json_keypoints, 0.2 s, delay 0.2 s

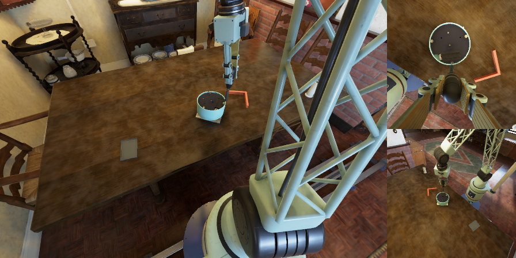R 549 -229 259, -15 -12 -98, 53 -85 2, 36. Base. Camera 49 180 670, 56 -25 -79, -41 -91 0
{"arm": {"points": [566.5, -215.1, 376.5, 534.0, -205.4, 258.0, 563.8, -252.9, 259.2]}, "base": [0.0, 0.0, 0.000]}

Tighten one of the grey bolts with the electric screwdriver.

{"arm": {"points": [574.5, -213.8, 369.9, 544.2, -206.9, 251.8, 568.9, -246.2, 252.2]}, "base": [0.0, 0.1, 0.000]}
